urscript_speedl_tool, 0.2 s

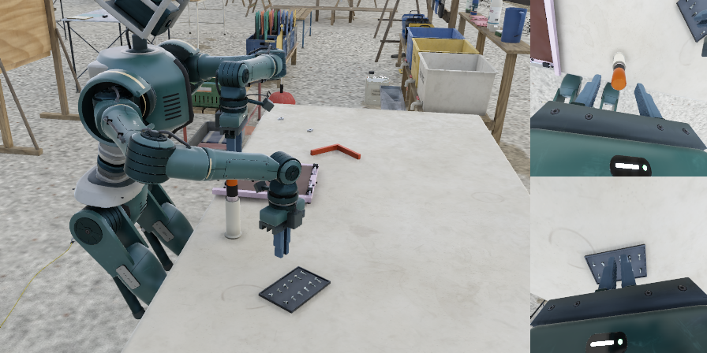R 43 660 1058, 0 100 0, 64 0 77, 9. L -74 505 1262, 1 100 0, -17 0 -99, 60. Base. Camera 738, 0 41 91, 100 -1 0

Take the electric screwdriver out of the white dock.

speedl(in_tool([0.000, 0.000, 0.000, 0.00, 0.00, 0.00]), a=5) # right
rq_move(233) # right
speedl(in_tool([-0.020, 0.004, 0.071, 0.00, 0.00, 0.00]), a=5) # left
rq_move(116) # left
set_base([0.000, 0.000, 0.00])
